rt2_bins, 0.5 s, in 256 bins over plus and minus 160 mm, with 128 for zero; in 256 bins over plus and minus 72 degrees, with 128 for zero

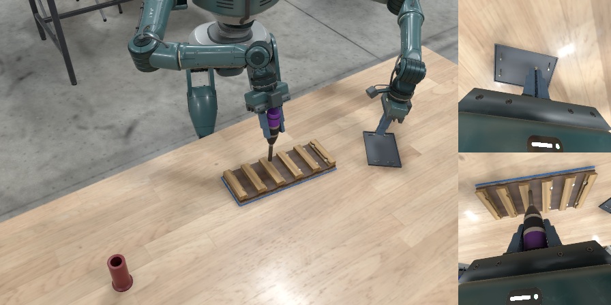R 544 -19 148, 38 14 -91, -34 94 0, 36. L 511 333 57, -1 -16 -99, -94 33 -5, 2. Base. Camera 1403 -338 949, -70 16 -70, 22 98 1

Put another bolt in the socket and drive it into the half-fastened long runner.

0 128 128 128 128 128 128 255 119 33 140 80 137 134 243 128 128 128
